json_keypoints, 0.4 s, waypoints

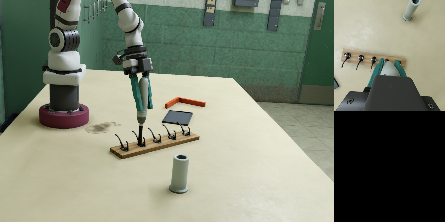R 273 -233 903, 22 -27 -94, -76 -65 1, 30. Camera 238 -1351 1252, 9 95 -31, 99 -7 8
{"arm": {"points": [246.9, -201.0, 1015.9, 291.9, -217.1, 903.1, 254.1, -249.2, 903.5]}}

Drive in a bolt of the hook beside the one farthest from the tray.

{"arm": {"points": [246.6, -201.0, 1012.8, 280.3, -226.6, 900.1, 265.1, -239.6, 900.3]}}
